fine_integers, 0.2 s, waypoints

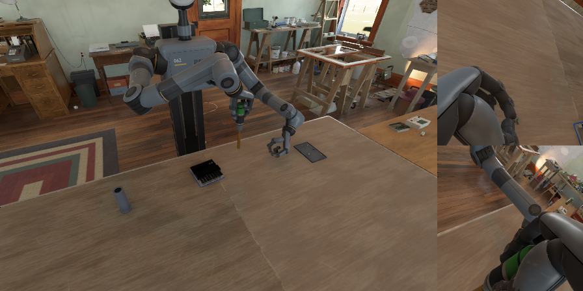R 503 81 299, -2 2 -100, -37 93 2, 26, tips 17 18 123, 25 59 125, 6 62 124, -14 42 56. L 523 238 66, -20 -89 -41, -89 -2 46, 0, tips 17 -38 107, 24 -51 109, 6 -44 69, -13 -41 60. Base. Camera 1181 -288 722, -74 30 -60, 38 92 -2
50336,8097,29889,5963,-30666,-320,2555,1704,1832,12344,2457,5899,12496,560,6174,12430,-1354,4250,5598,52331,23815,6602,16458,-11966,5204,0,1674,-3848,10713,2425,-5070,10890,560,-4427,6869,-1330,-4092,6050,0,0,0

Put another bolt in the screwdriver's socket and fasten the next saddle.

50309,8098,30004,5963,-30678,-314,1060,1946,4737,11540,2460,4837,12107,560,4386,11541,-1340,4231,5642,51958,20216,7046,15263,-10925,5837,0,1764,-3969,10651,2430,-4710,10652,560,-4425,6826,-1316,-4049,6059,13,-5,3
